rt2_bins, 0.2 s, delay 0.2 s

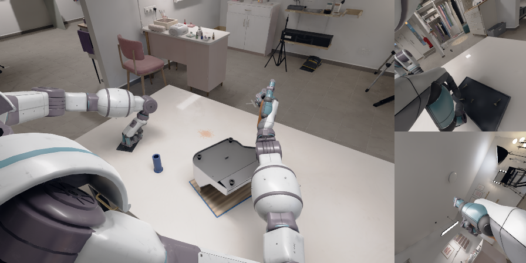R 796 -139 423, 27 92 29, 87 -36 34, 0, tips 84 117 98, 32 55 90, 7 56 87. L 587 423 19, 1 6 -100, 100 -9 0, 4, tips 24 -41 133, 27 -76 135, 9 -54 92. Base. Camera 16 -441 884, 63 46 -63, 58 -81 -1

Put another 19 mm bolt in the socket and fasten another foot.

0 128 128 128 128 128 128 255 128 128 128 128 128 128 128 128 128 125 129 122 128 128 128 248 128 128 128 128 128 128 128 128 128 128 128 128
